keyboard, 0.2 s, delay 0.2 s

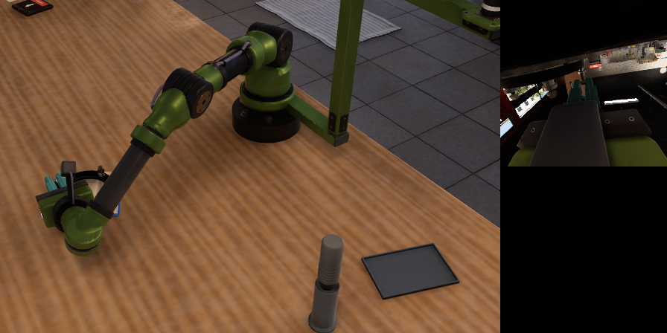R -391 743 860, -49 20 85, -87 -1 -50, 11. Camera 802, 0 63 78, 100 0 0

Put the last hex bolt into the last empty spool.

> x11
